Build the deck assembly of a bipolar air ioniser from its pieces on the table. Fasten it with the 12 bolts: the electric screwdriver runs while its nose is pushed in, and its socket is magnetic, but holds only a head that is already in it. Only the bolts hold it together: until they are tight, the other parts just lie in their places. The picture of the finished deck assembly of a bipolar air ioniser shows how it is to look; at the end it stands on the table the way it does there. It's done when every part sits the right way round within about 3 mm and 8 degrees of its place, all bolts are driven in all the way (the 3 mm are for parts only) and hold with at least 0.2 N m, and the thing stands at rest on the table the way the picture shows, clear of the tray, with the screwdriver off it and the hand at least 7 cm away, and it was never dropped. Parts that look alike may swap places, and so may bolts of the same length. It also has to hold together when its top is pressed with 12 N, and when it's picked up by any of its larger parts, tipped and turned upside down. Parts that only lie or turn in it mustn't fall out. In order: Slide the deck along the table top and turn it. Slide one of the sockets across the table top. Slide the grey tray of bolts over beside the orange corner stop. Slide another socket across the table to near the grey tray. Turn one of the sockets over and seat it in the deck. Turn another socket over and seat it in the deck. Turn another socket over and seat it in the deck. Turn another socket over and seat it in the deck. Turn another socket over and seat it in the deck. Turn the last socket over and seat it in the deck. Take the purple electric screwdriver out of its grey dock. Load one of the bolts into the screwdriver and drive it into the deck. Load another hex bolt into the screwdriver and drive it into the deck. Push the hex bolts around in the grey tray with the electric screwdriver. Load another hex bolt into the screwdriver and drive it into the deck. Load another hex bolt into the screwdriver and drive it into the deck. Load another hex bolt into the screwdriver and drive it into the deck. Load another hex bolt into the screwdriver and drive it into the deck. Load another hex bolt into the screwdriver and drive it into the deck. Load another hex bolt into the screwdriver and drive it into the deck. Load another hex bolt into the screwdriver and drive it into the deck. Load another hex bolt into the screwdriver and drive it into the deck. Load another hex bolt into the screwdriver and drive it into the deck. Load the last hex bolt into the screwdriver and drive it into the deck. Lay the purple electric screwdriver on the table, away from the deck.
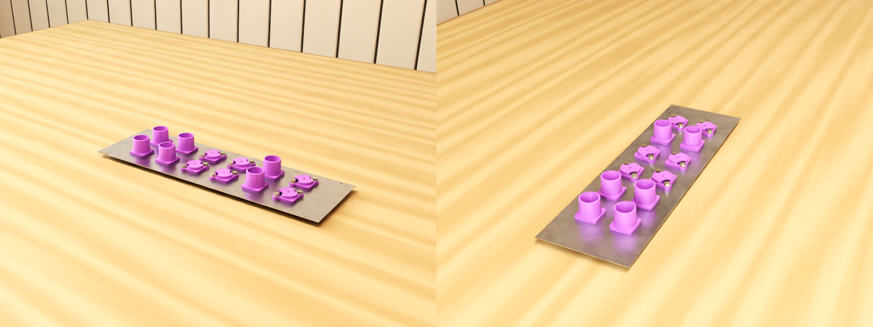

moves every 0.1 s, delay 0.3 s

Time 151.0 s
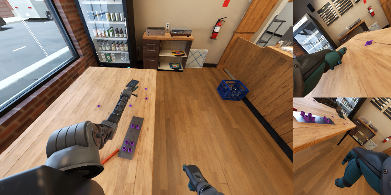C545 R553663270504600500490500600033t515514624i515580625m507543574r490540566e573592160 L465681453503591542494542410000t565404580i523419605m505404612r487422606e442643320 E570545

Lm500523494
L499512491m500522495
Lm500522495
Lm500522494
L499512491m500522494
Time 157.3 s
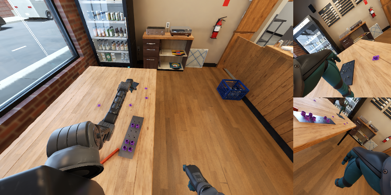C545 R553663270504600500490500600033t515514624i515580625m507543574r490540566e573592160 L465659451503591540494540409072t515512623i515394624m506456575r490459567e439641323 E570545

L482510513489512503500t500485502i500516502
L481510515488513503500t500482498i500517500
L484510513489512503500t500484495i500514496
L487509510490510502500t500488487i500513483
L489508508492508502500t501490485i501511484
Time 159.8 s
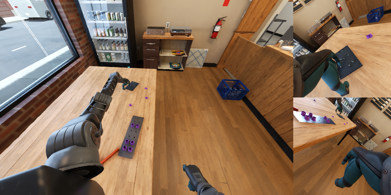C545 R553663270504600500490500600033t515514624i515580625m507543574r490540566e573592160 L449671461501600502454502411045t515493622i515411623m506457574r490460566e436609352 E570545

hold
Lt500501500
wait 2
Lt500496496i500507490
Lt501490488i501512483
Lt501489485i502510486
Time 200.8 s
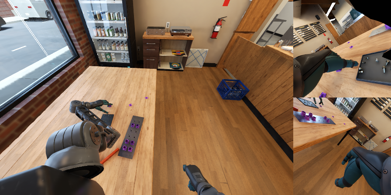C545 R553663270504600500490500600033t515514624i515580625m507543574r490540566e573591160 L412672391530593523426538444037t553472623i519391623m505449601r489445606e447645317 E570545

Lt474544490m500500495r500499495
L497510497t472547486m500500497
L496501496t466547483i500497499e492505490
L499491494t473534482e486506485
L501481496t486513489e486504487
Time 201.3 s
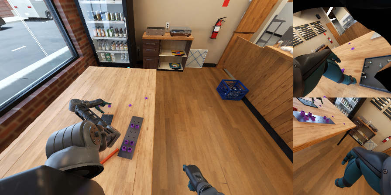C545 R553663270504600500490500600033t515514624i515580625m507543574r490540566e573592160 L412670391530593521427537443051t533493626i515398625m506456575r490460568e446646317 E570545

L501477502t503495503e488501492
L500486503t512486509
Lt513484510
Lt508488506
hold
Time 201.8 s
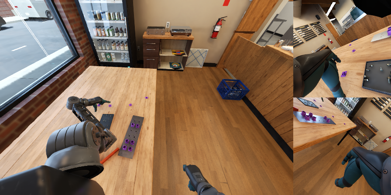C545 R553663270504600500490500600033t515514624i515580625m507543574r490540566e573591160 L411662391530593522426537444083t507524617i515396624m506456574r490460566e441647312 E570545

hold
L501500501
L506501504499500500500
L515502512497501500500
L526503521495501499500
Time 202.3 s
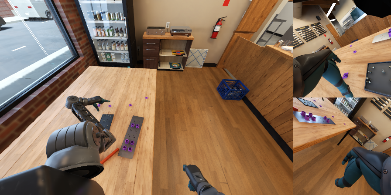C545 R553663270504600500490500600033t515514624i515580625m507543574r490540566e573591160 L411662390530593522426537444071t515512623i515396624m506456574r490460566e441647312 E570545

L535504527494501499500
L544504531492501500500
L552503534492502502500
L559501537492502503500
L564499537492501504500
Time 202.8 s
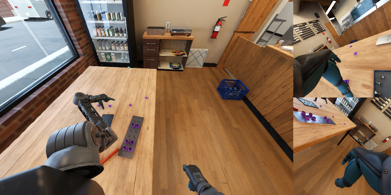C545 R553663270504600500490500600033t515514624i515580625m507543574r490540566e573591160 L424664400531594514425533442071t515512623i515396624m506457574r490460566e445645317 E570545

L566497535493500506500
L566495532495500508500
L564493529497499508500
L560491525498499509500
L554490522500499509500
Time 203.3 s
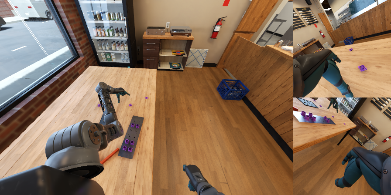C545 R553663270504600500490500600033t515514624i515580625m507543574r490540566e573591160 L457664418523597498422518440071t515512623i515396624m506456574r490460566e455640326 E570545

L547490519501498508500
L540491515502498507500e511490509
L532492511503499506500
L523494508503499505500
L515496505502499503500
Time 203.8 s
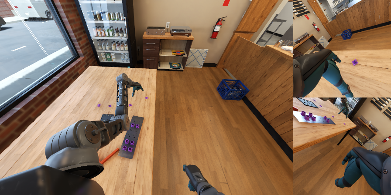C545 R553663270504600500490500600033t515514624i515580625m507543574r490540566e573591160 L486659430507600496421503438071t515512623i515396624m506457574r490460566e464633334 E570545

L507498503
L502499501
hold
L500500499500500500500
hold
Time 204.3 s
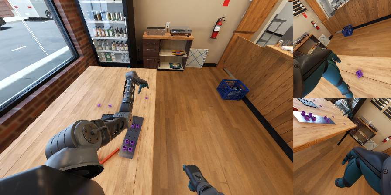C545 R553663270504600500490500600033t515514624i515580625m507543574r490540566e573591160 L495657434500600500422500437071t515512623i515396624m506457574r490460566e466631335 E570545

hold
Rt500498501i500503501
Rt500491501i499510501
Rt500483501i500518500
Rt500479499i500520498
Rt501484497i501514497
hold
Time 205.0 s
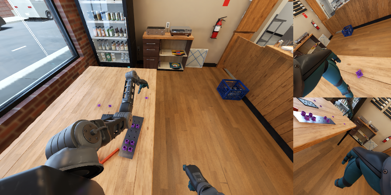C545 R553663270504600500490500600043t515508625i515588626m507543574r490540566e573591160 L495657434500600500422500437071t515512623i515396624m506457574r490460566e466631335 E570545

Rt500497499
hold
hold
hold
hold
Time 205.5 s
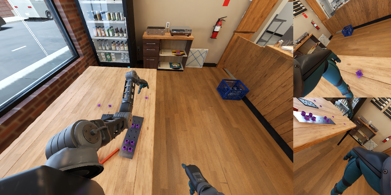C545 R553663270504600500490500600070t515488623i515603625m507543574r490540566e573591160 L495657434500600500422500437071t515512623i515396624m506457574r490460566e466631335 E570545

hold
R500499500t500515501i500489501 L500502500t500486502i500510501
R500496500t500517500i499488501 L500507500t500485502i500512501
R500494500t500514497i500488498 L500510500i500512498
R500494499t500510491i500490490 L500511500i499511489
R500494500t501511484i501488482 L500511500t500499498i500513483
R500494500t501510486i501490485 L500511499t500500497i501511486
R500494500t501511492i501491493 L500510500t500495493i502510493
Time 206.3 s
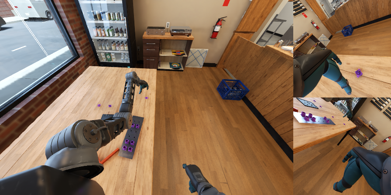C545 R553662270504600500490500600045t515506622i515589624m507543574r490540566e574590160 L495660434500600500422500437048t515496627i515411624m506457574r490460566e466632334 E570545

R500494500t500503499i500498501 L500510500t501490485i501503498
R500493501t500511497i501491497m500500497r500500498 L499510500t501489484i501504500
R500493501t501517494i503484493r500500497 L500510500t501490489i500502500
R500495500t502518493i503484492m500500497r500500497 L500508500t500495498i500501500
Rt502510497i502491497m500500497r500500497 L500504500t500497499i501506498m500500499r500500499
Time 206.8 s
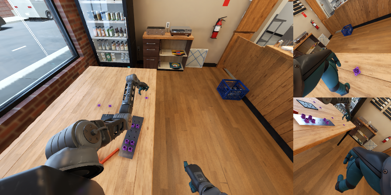C545 R553658270504600500490500600024t516520607i516574609m507543574r490540566e574589160 L495666434500600500422500437031t516487614i517427607m506457574r490460566e465633333 E570545

Rt500488504i498511505m500500502r500500503 Lt500492497i502511496m500500497r500500497
Rt499485505m500499503 Lt501487495i502514495
Rm499500504 Lt500501500i499495502m500500501r500500501
Ri499503501 Li498488503
Lt499516507i497478511
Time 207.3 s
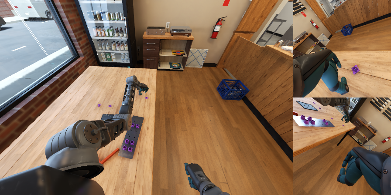C545 R553657270504600500490500600013t518527605i518568606m507543572r490540565e574588160 L495668434500600500422500437011t516474605i519439604m506457572r490460564e465633333 E570545

Lt499515513i498479517m500500501
Lt499515515
hold
hold
hold
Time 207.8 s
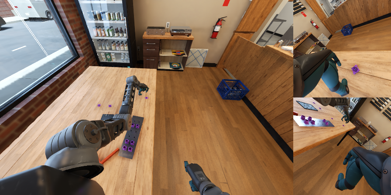C545 R553657270504600500490500600019t517523606i517571607m506543574r490540566e574588160 L495668434500600500422500437040t516489616i515413621m506457574r490460566e465633333 E570545

hold
hold
hold
hold
hold
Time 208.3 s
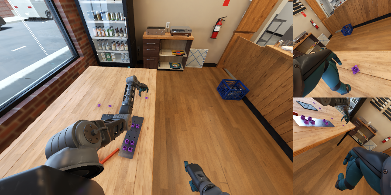C545 R553657270504600500490500600019t517523606i517571607m506543574r490540566e574588160 L495668434500600500422500437047t515495623i515411624m506457574r490460566e465633333 E570545

Lt500497497i500507492
Lt501491489i501512484
Lt501489484i501510486
Lt501490487i501509492
Lt500491493i500503498
Lt500497498i501504500
Li500501500
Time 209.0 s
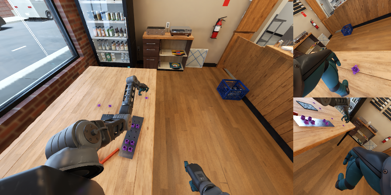C545 R553657270504600500490500600019t517523606i517571607m506543574r490540566e574588160 L495668434500600500422500437028t517483608i516425608m506457574r490460566e465633333 E570545

Lt500495499i501507498m500500498r500500498
Lt501488497i502512495m500500497r500500497
Lt501486496i502513495m500500497r500500497
Lt500503501i499495502m500500502r500500502
Lm500500502
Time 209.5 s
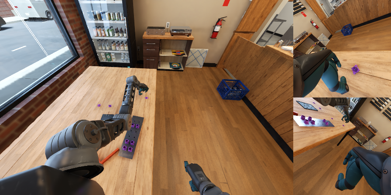C545 R553657270504600500490500600019t517523606i517571607m506543574r490540566e574588160 L495668434500600500422500437014t517474605i518434605m506457572r490460564e465633333 E570545

Lm500500502
Lm500500501
hold
hold
hold
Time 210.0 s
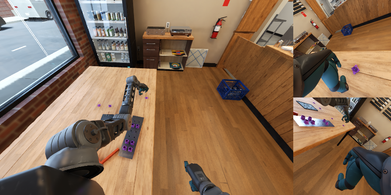C545 R553657270504600500490500600019t517523606i517571607m506543574r490540566e574588160 L495668434500600500422500437019t517477606i517429607m506457574r490460566e465633333 E570545

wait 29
L506504495
L513510488
L516515484
L514517485
L508516492
L502515497
L500510500
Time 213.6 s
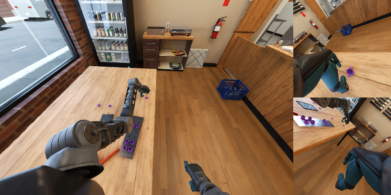C545 R553657270504600500490500600019t517523606i517571607m506543574r490540566e574588160 L501674428500600500422500437019t517477606i517429607m506457574r490460566e467637328 E570545

hold
hold
hold
L500500500
hold
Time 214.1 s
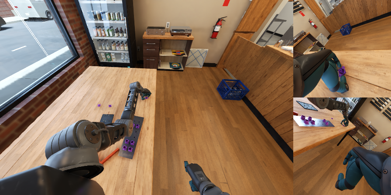C545 R553657270504600500490500600019t517523606i517571607m506543574r490540566e574588160 L501678427500600500422500437019t517477606i517429607m506457574r490460566e467638326 E570545

L500501500
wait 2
L500501500t501493500i501507500
Lt501488500i501511500
Li501511500
Lt500496500i500502500
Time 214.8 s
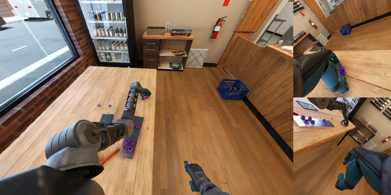C545 R553657270504600500490500600019t517523606i517571607m506543574r490540566e574588160 L501678427500600500422500437017t517476606i517431607m506457574r490460566e467638326 E570545

Lt499504499i500501499m500500499r500500499
R500500500 Lt500501498i501503497m500500497r500500497
hold
Lt501496499i501505499m500500497r500500497
Lm500500497r500500497
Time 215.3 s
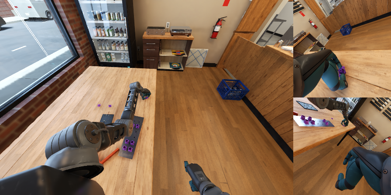C545 R553657270504600500490500600019t517523606i517571607m506543574r490540566e574588160 L501679427500600500422500437010t517472606i518437607m506457573r490459565e467638326 E570545

Lm500500497
Lt500497499m500500497r500500497
Li500505498m500500497e481502503
Lm500500497r500499497
L499501500500500501500i501505498m500500497
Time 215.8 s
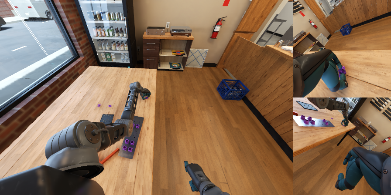C545 R553657270504600500490500600019t517523606i517571607m506543574r490540566e574588160 L501678427500600500422500437008t518470606i518438608m506457568r490459560e467638326 E570545

Lr500499498
Lm500499498r500499498
L500493499
L500478498m500499499r500499499
L496470490
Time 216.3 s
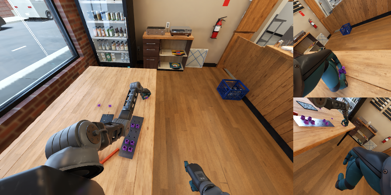C545 R553657270504600500490500600019t517523606i517571607m506543574r490540566e574588160 L501678427499600500422500437008t518470607i518438608m506456564r490458557e462639327 E570545

L489472477500502500500
L482481465500504500500
L478489460500504500500
L477493459499504500500
L477494459499504500500e488515469
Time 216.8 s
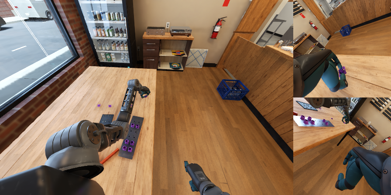C545 R553657270504600500490500600019t517523606i517571607m506543574r490540566e574588160 L497666418499600501421500439009t518470607i518438608m506455563r490457556e459643321 E570545

L478493458499504500500
L478493457499504500500e478511470
L478493458499504500500e459507471
L478494458499504500500e446501472
L480494462499504500500e445496475
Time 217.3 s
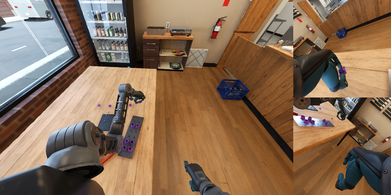C545 R553656270504600500490500600019t517523606i517571607m506543574r490540566e574588160 L485662396500600501417500445009t518470607i518438608m506455563r490457556e450651305 E570545

L484494469499503500500e451492480
L490495480e465492488
L496498492
L500500499500501499500
hold
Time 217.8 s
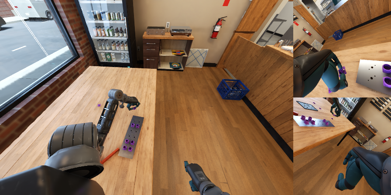C545 R553657270504600500490500600019t517523606i517571607m506543574r490540566e574588160 L475658377499600500414499449009t518470607i518438608m506455563r490457556e425649293 E570545

L500500500
hold
B500500502
B499501509
B498501519
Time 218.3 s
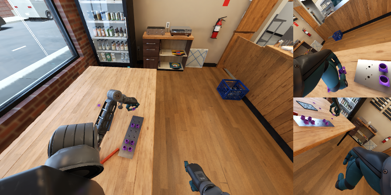C545 R553657270504600500490500600019t517523606i517571607m506543574r490540566e574588160 L475658377500600500414500450009t518470607i518438608m506455563r490457556e424648293 E570545

B496502528
B495503537
B494503546
B493503555
B493505562
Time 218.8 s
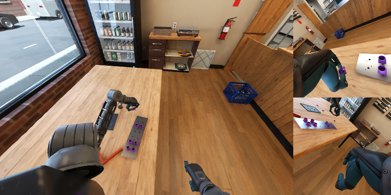C545 R548656271504600500486500599019t517523606i517571607m506543574r490540566e573588162 L467658376500600500415500447009t518470607i518438608m506455563r490457556e418648289 E570545

B492506567
B491506572
B491508576
B492509579
B492509580
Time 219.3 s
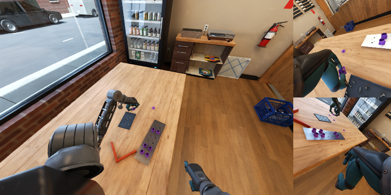C545 R550655271504600500484500599019t517523606i517571607m506543574r490540566e577587162 L466657374500600501417501445009t518470607i518438608m506455563r490457556e419648286 E570545

B492509580
B492510579
L499501499500500501500 B493510577
B495510574
B496509570
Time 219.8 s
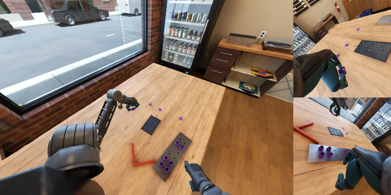C545 R547659272504600500483500599019t517523606i517571607m506543574r490540566e576590164 L462661374500600500417500444009t518470607i518438608m506455563r490457556e417651286 E570545

B496509564
B497508557
B498507549
B499505541
B499504532
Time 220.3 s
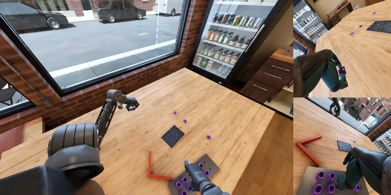C545 R546656272504600500486500599019t517523606i517571607m506543574r490540566e572587163 L464657376500600501416500446009t518470607i518438608m506455563r490457556e416648290 E570545

B499502523
B500501513
hold
hold
hold
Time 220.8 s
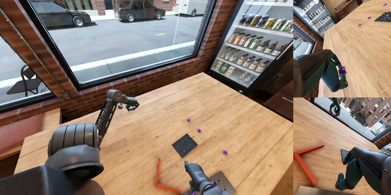C546 R551662268504600500490500599019t517523606i517571607m506543574r490540566e573593158 L473663375500600501414500450009t518470607i518438608m506455563r490457556e422653290 E570545

hold
hold
hold
hold
hold
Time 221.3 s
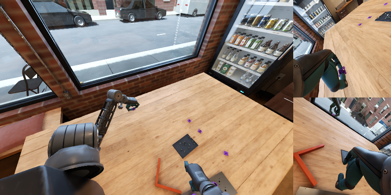C546 R552661267504600500491500600019t517523606i517571607m506543574r490540566e572593157 L474663375499600501413500450009t518470607i518438608m506455563r490457556e423653291 E570545

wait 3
E490503
E466511
E433521
E401531
E375539
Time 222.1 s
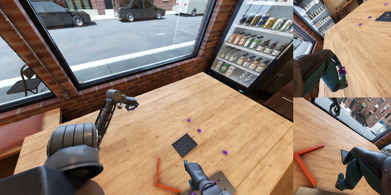C546 R551661268504600500490500599019t517523606i517571607m506543574r490540566e573593158 L473663375499600501414500450009t518470607i518438608m506455563r490457556e422653290 E567546

E360544
E358545
E369542
E392534
E424524
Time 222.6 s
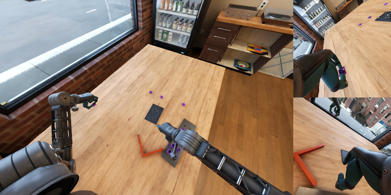C554 R529658289503600502442500581019t517523606i517571607m506543574r490540566e602589204 L408660344499600500450500413009t518470607i518438608m506455563r490457556e405650244 E531558

hold
hold
hold
hold
hold
